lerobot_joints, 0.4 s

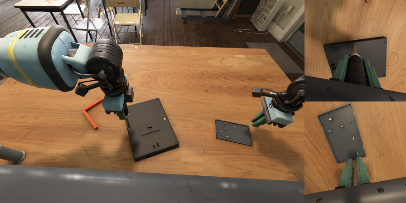R joints 95 73 -84 106 -96 77 -43, 443 -405 80, -2 7 -100, 97 -25 -3, 9. L joints 119 35 -96 119 -90 85 -6, 413 117 170, 0 0 -100, 100 1 0, 31. Torso joints 417. Base. Head 3 54. Camera 181 4 555, 59 3 -81, 5 -100 0
{"right_j1.pos": 95.5, "right_j2.pos": 72.9, "right_j3.pos": -83.7, "right_j4.pos": 106.1, "right_j5.pos": -95.8, "right_j6.pos": 77.5, "right_j7.pos": -42.6, "right_grip.pos": 8, "left_j1.pos": 118.7, "left_j2.pos": 34.9, "left_j3.pos": -95.7, "left_j4.pos": 119.0, "left_j5.pos": -89.6, "left_j6.pos": 85.4, "left_j7.pos": -5.9, "left_grip.pos": 28, "t1.pos": 417.3, "forward.pos": 0.0, "left.pos": 0.0, "turn_left.pos": 0.0, "pan.pos": 2.9, "tilt.pos": 53.9}

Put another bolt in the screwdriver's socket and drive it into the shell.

{"right_j1.pos": 92.3, "right_j2.pos": 70.8, "right_j3.pos": -87.5, "right_j4.pos": 103.4, "right_j5.pos": -101.7, "right_j6.pos": 73.4, "right_j7.pos": -40.5, "right_grip.pos": 9, "left_j1.pos": 118.0, "left_j2.pos": 35.0, "left_j3.pos": -96.1, "left_j4.pos": 118.8, "left_j5.pos": -90.0, "left_j6.pos": 85.0, "left_j7.pos": -6.1, "left_grip.pos": 1, "t1.pos": 420.9, "forward.pos": 0.1, "left.pos": -0.1, "turn_left.pos": 0.0, "pan.pos": 2.9, "tilt.pos": 53.9}
